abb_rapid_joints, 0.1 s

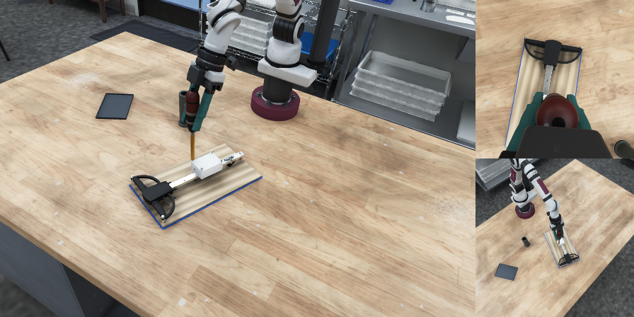R joints 1 21 107 -21 38 15, 458 -33 947, 34 -11 -93, -30 -95 0, 32. Camera 1030 378 1448, -68 -33 -66, -50 86 8
MoveAbsJ [1.1,20.7,106.8,-20.6,38.0,14.8], vmax, fine, tool0;
g_MoveTo 32.4;

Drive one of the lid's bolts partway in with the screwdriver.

MoveAbsJ [1.0,21.0,107.2,-20.6,37.2,15.4], vmax, fine, tool0;
g_MoveTo 22.4;
